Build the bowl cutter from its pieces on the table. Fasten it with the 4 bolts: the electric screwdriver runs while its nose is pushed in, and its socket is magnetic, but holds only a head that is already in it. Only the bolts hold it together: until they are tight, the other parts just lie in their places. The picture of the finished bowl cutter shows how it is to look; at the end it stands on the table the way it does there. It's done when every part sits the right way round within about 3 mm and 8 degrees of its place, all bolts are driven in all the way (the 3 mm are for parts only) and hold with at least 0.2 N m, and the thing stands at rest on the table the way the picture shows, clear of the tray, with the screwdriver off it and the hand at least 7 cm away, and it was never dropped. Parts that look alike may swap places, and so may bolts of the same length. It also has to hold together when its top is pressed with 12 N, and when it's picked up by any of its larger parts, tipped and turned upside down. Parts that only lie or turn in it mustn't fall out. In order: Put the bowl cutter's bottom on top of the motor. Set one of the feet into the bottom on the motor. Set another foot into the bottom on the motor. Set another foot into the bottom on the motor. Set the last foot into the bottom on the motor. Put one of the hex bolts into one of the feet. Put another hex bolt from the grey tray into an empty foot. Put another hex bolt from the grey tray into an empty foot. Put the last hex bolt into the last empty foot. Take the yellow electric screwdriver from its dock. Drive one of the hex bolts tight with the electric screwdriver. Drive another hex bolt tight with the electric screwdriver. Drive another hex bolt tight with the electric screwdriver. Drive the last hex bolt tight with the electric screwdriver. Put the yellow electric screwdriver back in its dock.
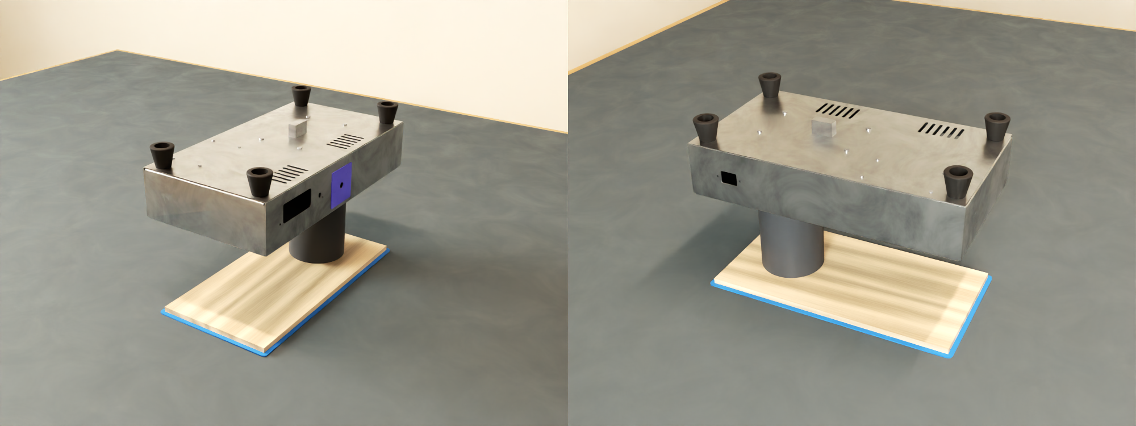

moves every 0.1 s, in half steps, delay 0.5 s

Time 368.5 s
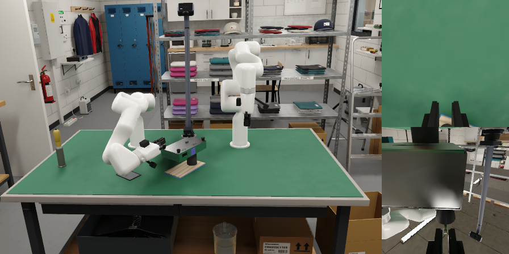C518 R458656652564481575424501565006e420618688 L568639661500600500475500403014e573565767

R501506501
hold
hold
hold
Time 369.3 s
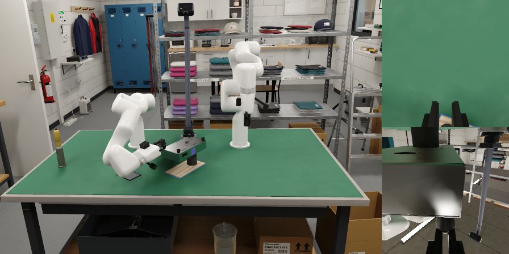C518 R458658652564481575424501565006e420619688 L568639661500600500475500403014e573565767

R506494500
R496506498 L500500500
hold
R503504500
hold
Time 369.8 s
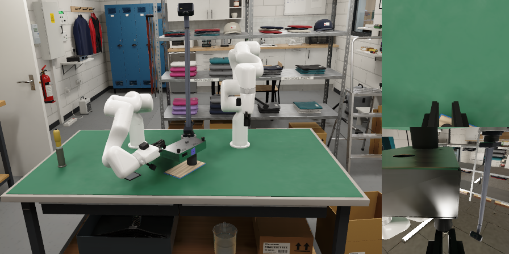C518 R458658652564480574424501565006e412617687 L568639661500600500475500403014e573565767

hold
hold
hold
Re486496499
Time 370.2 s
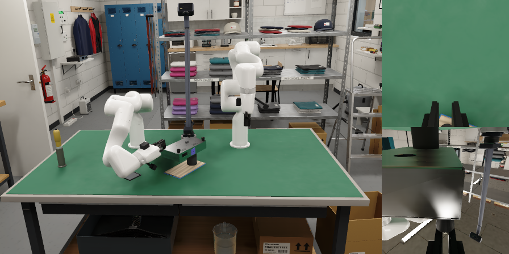C518 R458659652564481574424501565006e413617688 L568639661500600500475500403014e573565767

hold
hold
R500500500
R499502499
hold
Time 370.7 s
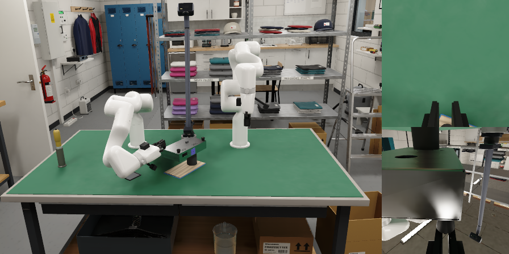C518 R458659652564481575424501565006e413617687 L568639661500600500475500403014e573565767

hold
hold
hold
hold
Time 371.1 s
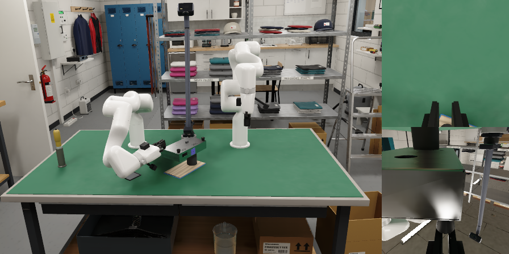C518 R458659652564481575424501565006e411617687 L568639661500600500475500403014e573565767

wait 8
R500500503
hold
R500500500
hold
hold
hold
hold
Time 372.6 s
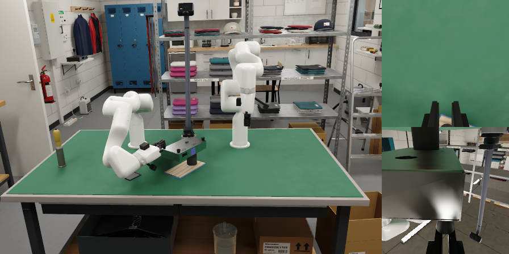C518 R458659652564481575424501565006e411617687 L568639661500600500475500403014e573565767

hold
hold
hold
hold
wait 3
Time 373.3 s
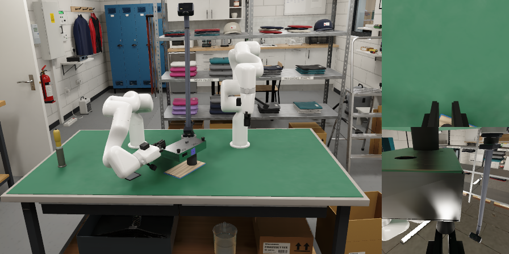C518 R458659652564481575424501565006e411617687 L568639661500600500475500403014e573565767

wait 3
R500500500500500500515
R500500500500500500508
hold
hold
R500496500
R497486500
R492474500497500503500
R476472500491500508500
R460478501482498513500
